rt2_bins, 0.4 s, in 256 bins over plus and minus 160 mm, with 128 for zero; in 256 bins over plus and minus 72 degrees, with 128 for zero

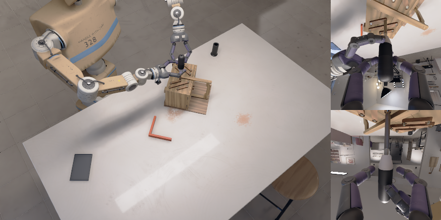R 552 109 1045, 49 85 -19, -86 50 1, 50, tips 0 -34 146, 0 33 146. L 551 114 1084, 41 -48 -77, 75 66 -1, 28, tips 0 22 145, 0 -23 146. Base. Camera 996 -780 2135, -28 47 -84, 85 52 0

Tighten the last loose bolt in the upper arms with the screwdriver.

0 128 128 124 128 128 128 154 128 128 128 128 128 128 128 128 124 128 128 128 229 128 128 128 128 128 128 128 128 128
